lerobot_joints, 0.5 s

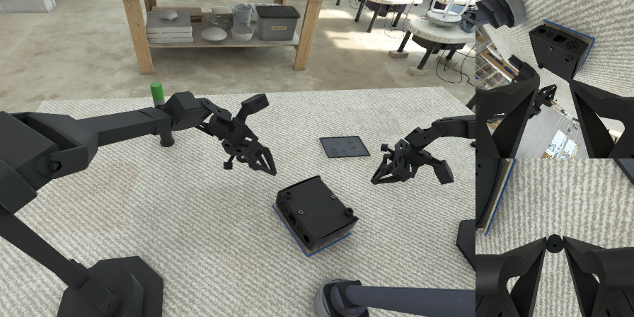R joints 42 -3 129 16 41 -22, 286 -218 62, 6 30 -95, 79 -59 -14, 21. L joints 40 -2 116 56 58 -51, 260 116 174, -23 -73 -65, 81 23 -55, 38. Camera -121 261 625, 67 -13 -73, -14 -99 5
{"right_j1.pos": 41.7, "right_j2.pos": -3.3, "right_j3.pos": 128.9, "right_j4.pos": 16.5, "right_j5.pos": 41.1, "right_j6.pos": -21.5, "right_grip.pos": 32, "left_j1.pos": 39.8, "left_j2.pos": -2.0, "left_j3.pos": 116.5, "left_j4.pos": 56.4, "left_j5.pos": 58.1, "left_j6.pos": -50.6, "left_grip.pos": 58}

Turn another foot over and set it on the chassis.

{"right_j1.pos": 39.8, "right_j2.pos": 0.3, "right_j3.pos": 129.4, "right_j4.pos": 65.9, "right_j5.pos": 31.6, "right_j6.pos": -73.6, "right_grip.pos": 25, "left_j1.pos": 35.3, "left_j2.pos": 11.5, "left_j3.pos": 117.2, "left_j4.pos": 86.9, "left_j5.pos": 62.4, "left_j6.pos": -50.4, "left_grip.pos": 52}
